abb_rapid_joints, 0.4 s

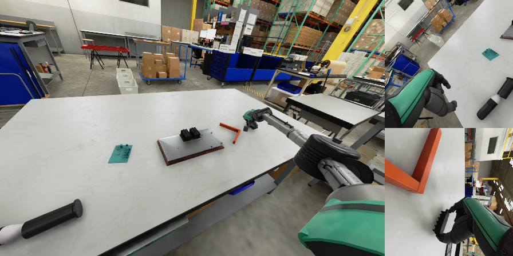R joints 77 63 -65 40 52 -30 -23, 615 -757 29, 1 -71 -70, 100 1 0, 39, tips 12 11 126, 15 86 128, 6 43 69, -9 40 62, -20 39 56. L joints 104 79 -56 111 91 -86 17, 503 325 287, 0 0 -100, -96 27 0, 21, tips 15 -22 124, 15 -72 126, 6 -44 74, -10 -41 66, -22 -39 59. Torso joints 146. Base. Head -28 22. Camera 196 -42 439, 69 -44 -57, -46 -88 12
T_ROB_R: MoveAbsJ [77.5,62.8,-64.6,39.6,52.4,-29.6,-22.9], vmax, fine, tool0;
T_ROB_R: g_MoveTo 38.9;
T_ROB_R: Set_thumb [12.2,10.7,126.3];
T_ROB_R: Set_index [14.7,85.8,128.3];
T_ROB_R: Set_middle [6.4,43.4,69.4];
T_ROB_R: Set_ring [-9.4,39.8,61.8];
T_ROB_R: Set_little [-20.4,38.9,55.8];
T_ROB_L: MoveAbsJ [103.8,79.0,-55.6,110.8,91.1,-85.8,16.6], vmax, fine, tool0;
T_ROB_L: g_MoveTo 20.6;
T_ROB_L: Set_thumb [14.7,-22.0,124.1];
T_ROB_L: Set_index [15.1,-71.7,125.6];
T_ROB_L: Set_middle [6.4,-43.5,74.0];
T_ROB_L: Set_ring [-10.0,-40.6,65.8];
T_ROB_L: Set_little [-21.6,-39.5,59.2];
Set_torso [146.2];
Set_base [0.0,0.0,0.0];
Set_head [-28.3,22.3];

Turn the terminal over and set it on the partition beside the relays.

T_ROB_R: MoveAbsJ [77.1,62.2,-64.6,38.5,52.9,-29.1,-23.7], vmax, fine, tool0;
T_ROB_R: g_MoveTo 28.8;
T_ROB_R: Set_thumb [15.4,11.2,126.0];
T_ROB_R: Set_index [15.5,84.6,128.2];
T_ROB_R: Set_middle [6.4,43.9,65.4];
T_ROB_R: Set_ring [-10.3,40.7,58.5];
T_ROB_R: Set_little [-20.3,39.9,53.4];
T_ROB_L: MoveAbsJ [103.9,78.8,-55.6,110.7,91.0,-85.9,16.7], vmax, fine, tool0;
T_ROB_L: g_MoveTo 20.4;
T_ROB_L: Set_thumb [15.5,-22.1,124.1];
T_ROB_L: Set_index [15.0,-71.5,125.5];
T_ROB_L: Set_middle [6.4,-43.6,74.1];
T_ROB_L: Set_ring [-10.0,-40.4,65.2];
T_ROB_L: Set_little [-21.5,-39.5,59.2];
Set_base [-0.1,0.1,0.0];
